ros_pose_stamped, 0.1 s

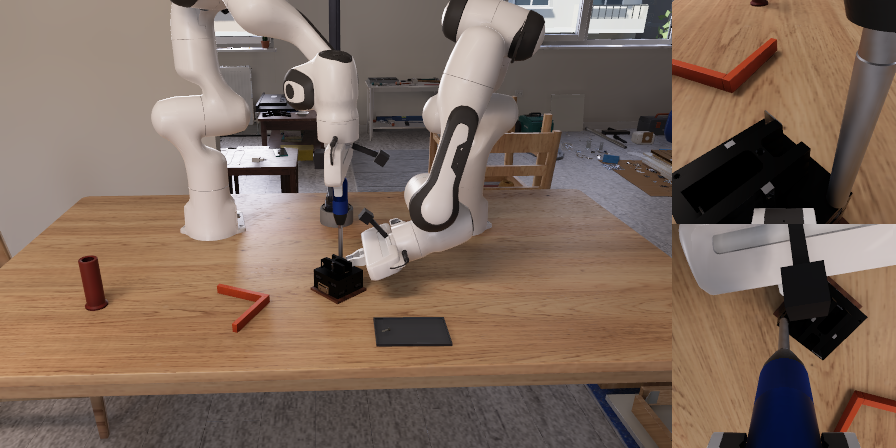R 381 -4 240, -4 3 -100, 98 -17 -4, 34. L 401 21 67, 0 -95 -33, -100 0 -1, 0. Camera 1541 -49 631, -92 3 -38, 3 100 0
right_pose: {position: {x: 0.3806, y: -0.0043, z: 0.2401}, orientation: {x: -0.765, y: -0.643, z: 0.003, w: 0.024}}
right_gripper: {position: 0.0344}
left_pose: {position: {x: 0.4014, y: 0.0208, z: 0.0669}, orientation: {x: 0.574, y: -0.578, z: 0.412, w: 0.409}}
left_gripper: {position: 0.0000}

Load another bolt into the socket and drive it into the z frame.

right_pose: {position: {x: 0.3803, y: -0.0048, z: 0.2356}, orientation: {x: -0.765, y: -0.643, z: 0.000, w: 0.022}}
right_gripper: {position: 0.0000}
left_pose: {position: {x: 0.4007, y: 0.0213, z: 0.0640}, orientation: {x: 0.576, y: -0.579, z: 0.409, w: 0.408}}
